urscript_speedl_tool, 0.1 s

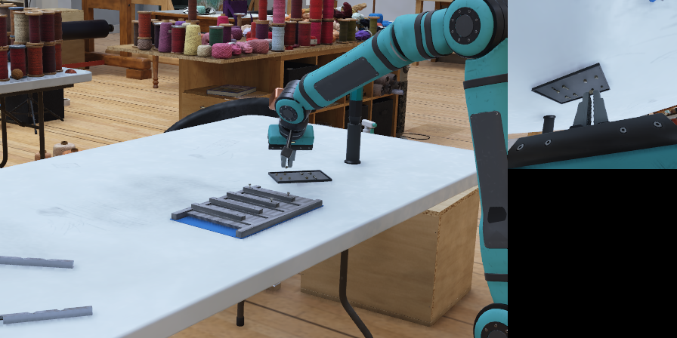R 99 521 2107, -5 81 58, -100 -1 -8, 6. Base. Camera 572, 1 25 97, 100 -2 0

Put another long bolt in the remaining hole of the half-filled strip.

speedl(in_tool([0.170, 0.100, -0.086, 0.20, 1.06, 0.67]), a=5)
rq_move(254)
set_base([0.000, 0.000, 0.00])
